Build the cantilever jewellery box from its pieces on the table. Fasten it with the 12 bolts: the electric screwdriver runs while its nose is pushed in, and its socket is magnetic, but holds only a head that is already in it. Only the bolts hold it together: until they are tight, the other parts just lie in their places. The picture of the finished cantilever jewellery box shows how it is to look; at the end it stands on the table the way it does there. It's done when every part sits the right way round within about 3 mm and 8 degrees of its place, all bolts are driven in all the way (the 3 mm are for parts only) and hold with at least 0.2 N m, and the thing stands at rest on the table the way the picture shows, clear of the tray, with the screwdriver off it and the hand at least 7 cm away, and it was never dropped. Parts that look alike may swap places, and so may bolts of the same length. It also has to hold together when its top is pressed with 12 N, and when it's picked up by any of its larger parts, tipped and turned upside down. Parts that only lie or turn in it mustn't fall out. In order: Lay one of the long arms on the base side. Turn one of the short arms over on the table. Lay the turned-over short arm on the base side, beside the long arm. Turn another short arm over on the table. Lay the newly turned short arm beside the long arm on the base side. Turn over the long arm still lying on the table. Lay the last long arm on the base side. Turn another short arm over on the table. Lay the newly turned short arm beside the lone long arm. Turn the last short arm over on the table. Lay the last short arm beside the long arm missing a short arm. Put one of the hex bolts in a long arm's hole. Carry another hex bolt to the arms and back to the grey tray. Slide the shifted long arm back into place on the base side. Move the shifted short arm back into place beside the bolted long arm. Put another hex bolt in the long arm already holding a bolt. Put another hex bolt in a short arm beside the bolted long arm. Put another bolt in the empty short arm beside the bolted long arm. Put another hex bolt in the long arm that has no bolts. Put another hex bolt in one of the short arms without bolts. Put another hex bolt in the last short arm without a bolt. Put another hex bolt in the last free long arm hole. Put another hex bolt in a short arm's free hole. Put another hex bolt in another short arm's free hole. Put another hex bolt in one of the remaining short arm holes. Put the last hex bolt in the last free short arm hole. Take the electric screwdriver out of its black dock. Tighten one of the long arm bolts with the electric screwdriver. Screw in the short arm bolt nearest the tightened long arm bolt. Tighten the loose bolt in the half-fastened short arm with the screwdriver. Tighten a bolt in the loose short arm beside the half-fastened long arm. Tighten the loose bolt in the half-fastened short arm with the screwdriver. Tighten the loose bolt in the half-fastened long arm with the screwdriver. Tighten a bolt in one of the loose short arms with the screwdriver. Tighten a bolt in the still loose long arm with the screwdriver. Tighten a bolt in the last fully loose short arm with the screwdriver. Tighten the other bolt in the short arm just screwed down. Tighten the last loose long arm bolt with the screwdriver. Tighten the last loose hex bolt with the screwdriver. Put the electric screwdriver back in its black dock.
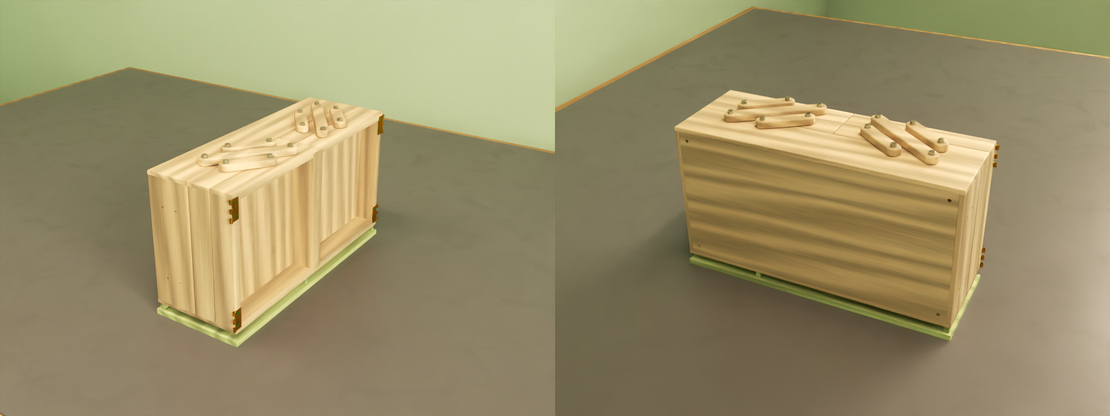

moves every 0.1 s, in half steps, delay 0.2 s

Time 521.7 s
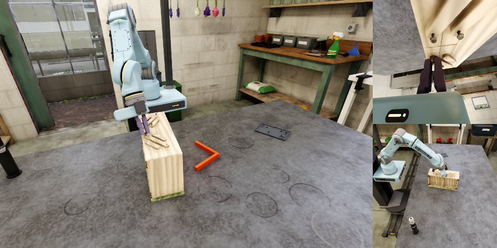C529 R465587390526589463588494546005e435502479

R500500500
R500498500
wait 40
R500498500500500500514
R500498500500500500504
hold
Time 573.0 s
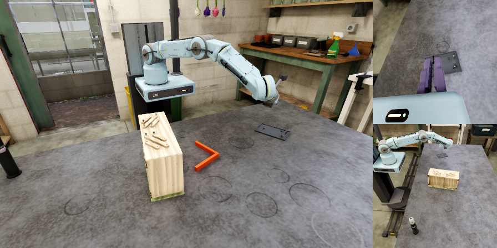C529 R601591459558555560572500431005e520533484

B499457500
B499450500
B500450500
B500458500
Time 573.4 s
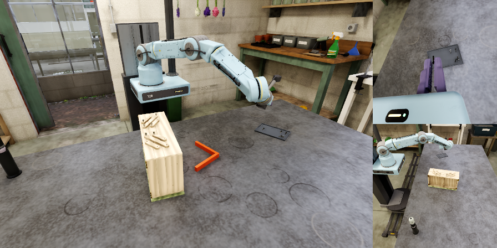C529 R585591453558555560572500431005e505533478

B500471500
B500487500
hold
hold
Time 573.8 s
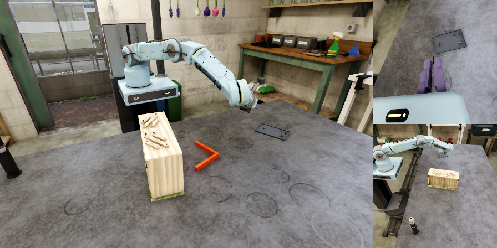C529 R573591447558555560572500431005e492533472

hold
hold
hold
hold
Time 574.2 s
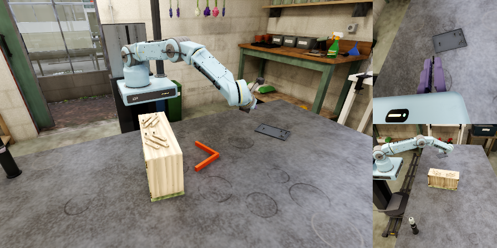C529 R573591447558555560572500431005e493533473

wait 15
R489496495495494502500
R477492488487486504500
R456484475475474505500
R437476465465460507500
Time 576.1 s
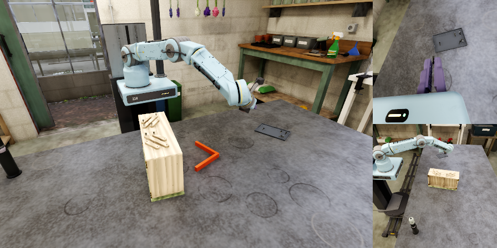C529 R572590447556557560574498433005e492532472

R426470455457454505500
R424468452452450502500
R422470451454450499500
R419470447454452494500
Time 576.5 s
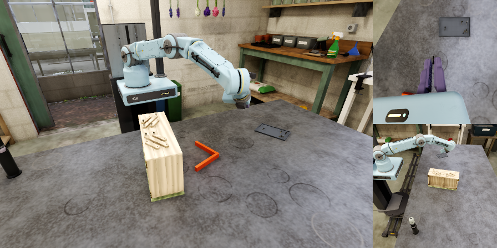C529 R558585438537575555590485460005e489525472

R418470445456452489500
R420472446457452487500
R418478445461450484500
R418480449464452482500
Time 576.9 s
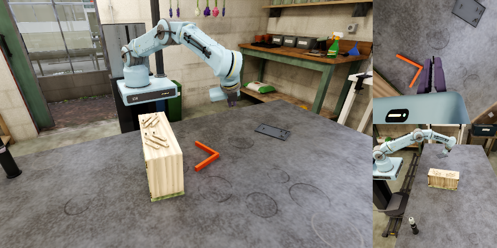C529 R539578425524590535596471507005e481510472

R422486451469456482500
R429488455475458483500
R434494457479460485500
R440498463481464488500
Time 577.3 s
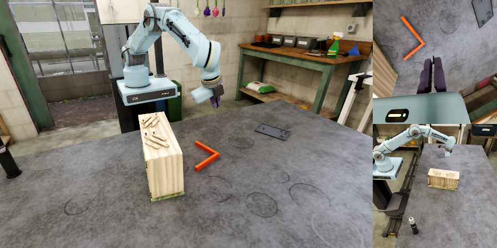C529 R522575415527594523582465546005e469500469

R437502461480460490500
R424504452479452489500
R413506446478446486500
R410506447478442486500
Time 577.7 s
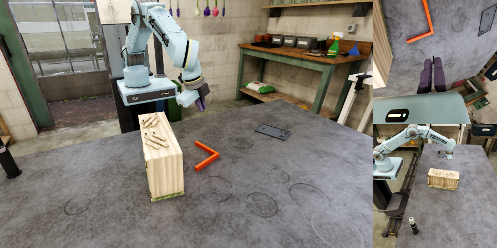C529 R507575405529594517559468574005e458499465

R409508449475440487500
R408510446476440485500
R409512444477438484500
R409514444477438484500
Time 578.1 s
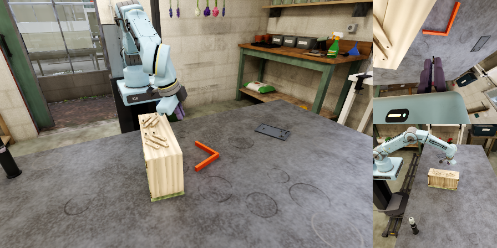C529 R488576394532594514518479596005e443503458

R422512451480444483500
R434512457483450485500
R454516467488464489500
R472520479493478492500
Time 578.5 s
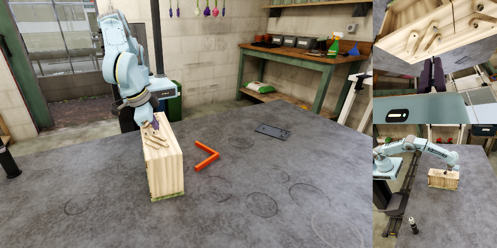C529 R470579383537592515474495596005e431514452

R488520492497488496500
R496518498
R502508501
hold
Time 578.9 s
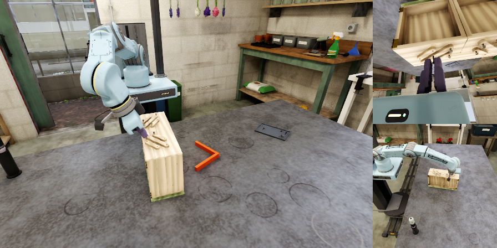C529 R466583380538591516463499593005e429520450

hold
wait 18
R500502500
R500504500
R500504500
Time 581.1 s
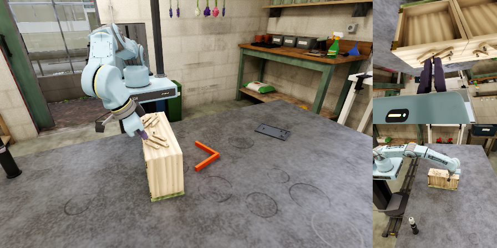C529 R467583380538591516463499593005e429520450

R500504500
R500504500
hold
R500502500
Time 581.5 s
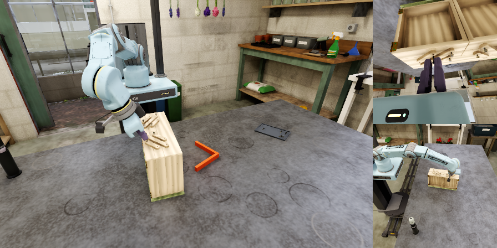C529 R467584380538591516463499593005e429521449

R500502500
R500504500
hold
R500504500
R500506500
hold
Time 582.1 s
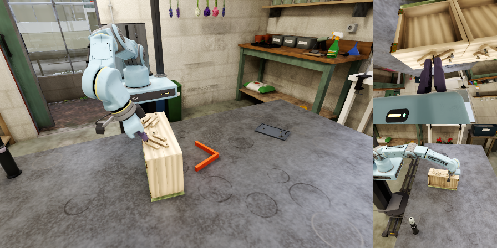C529 R467585380539591516464499593005e429521449

hold
hold
hold
hold
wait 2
